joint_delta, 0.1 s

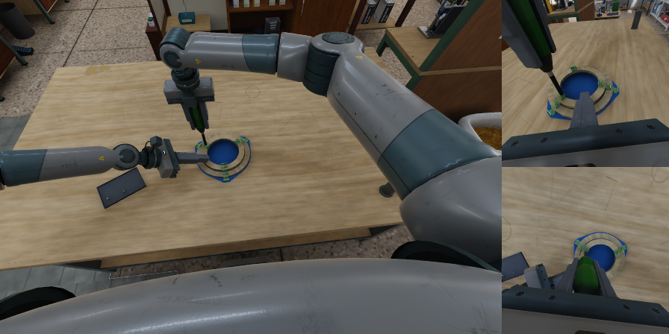R joints 80 1 -90 75 -100 87 -105, 622 108 160, 1 1 -100, 0 -100 -1, 34. L joints 66 51 -109 104 -66 7 -55, 560 113 49, 27 -77 -57, -94 -33 0, 0. Torso joints 759. Camera 124 -5 708, 50 -6 -86, -11 -99 0

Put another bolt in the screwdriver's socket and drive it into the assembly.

R499500499498498498499490 L496496502495500500498500
